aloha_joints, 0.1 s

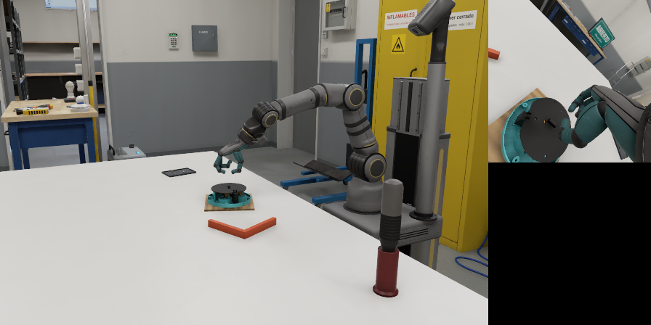R joints 1 14 2 90 -25 42 37, 576 -25 93, 4 -4 -100, 92 -38 5, 8, tips 15 25 90, 15 54 91, 6 36 62. Torso joints 310. Base. Camera 1073 1204 448, -40 -89 -23, -91 41 -1
[0.010, 0.248, 0.041, 1.565, -0.437, 0.732, 0.651, 0.10, 0.015, 0.025, 0.090, 0.015, 0.054, 0.091, 0.006, 0.036, 0.062, 0.310, 0.000, 0.000, 0.000]

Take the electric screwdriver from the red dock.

[0.012, 0.236, 0.046, 1.544, -0.424, 0.762, 0.633, 0.10, 0.015, 0.025, 0.090, 0.014, 0.054, 0.091, 0.006, 0.036, 0.062, 0.310, 0.000, 0.000, 0.000]
